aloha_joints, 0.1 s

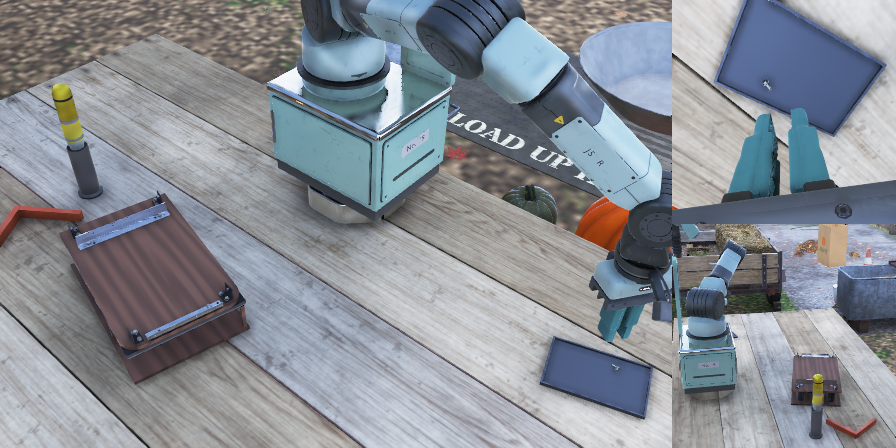R joints -63 68 35 75 -44 51 -125, 73 551 83, 0 -1 -100, 82 -57 1, 14. Camera 835 708 871, -56 -51 -66, -67 75 -1
[-1.108, 1.182, 0.614, 1.312, -0.762, 0.890, -2.188, 0.15]

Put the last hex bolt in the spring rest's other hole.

[-1.118, 1.277, 0.633, 1.255, -0.837, 0.871, -2.397, 0.15]
